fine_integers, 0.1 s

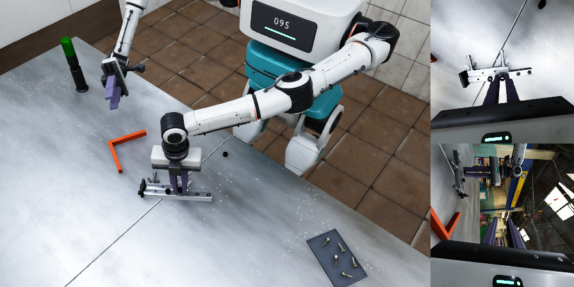R 519 -349 936, 71 68 18, 0 -25 97, 26. L 574 -36 807, 1 0 -100, -55 84 0, 15. Base. Camera 1000 405 1723, -52 -38 -76, -60 80 1
51884,-34858,93588,8359,15487,20084,2558,57408,-3624,80703,-8997,30042,-49,1534,0,0,0

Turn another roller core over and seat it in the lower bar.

51897,-34863,93584,8361,15491,20089,2558,57330,-3685,80103,-8985,30065,-37,958,3,-4,-3
